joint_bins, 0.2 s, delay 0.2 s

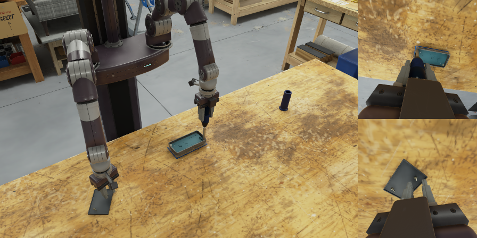R joints 16 67 21 64 0 28 148, 507 -312 791, -1 1 -100, -27 96 1, 26. L joints -1 39 20 94 0 27 1, 469 179 932, 0 0 -100, 0 -100 0, 37. Torso joints 783. Base. Camera 1256 -453 1767, -65 41 -65, 53 85 0

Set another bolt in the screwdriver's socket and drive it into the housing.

133 116 145 136 174 99 87 37 128 128 128 128 128 128 128 74 128 128 128 128
